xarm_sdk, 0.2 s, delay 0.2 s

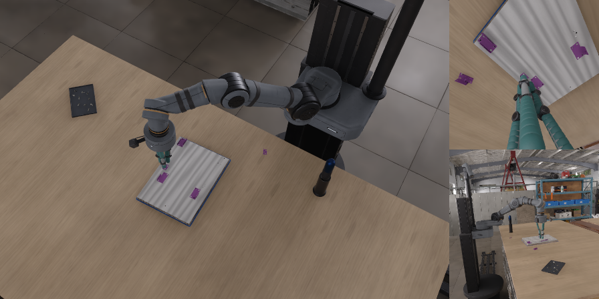R 581 -343 55, 1 -1 -100, -6 100 -1, 13. Base. Camera 1207 263 1475, -46 -27 -84, -52 85 2
arm.set_servo_cartesian([581.2, -342.6, 54.8, -179.2, 0.3, -176.5])
arm.set_gripper_position(86)
base.move(0.0, 0.0, 0.0)

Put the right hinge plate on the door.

arm.set_servo_cartesian([581.0, -343.1, 62.4, -179.2, 0.2, -176.5])
arm.set_gripper_position(83)
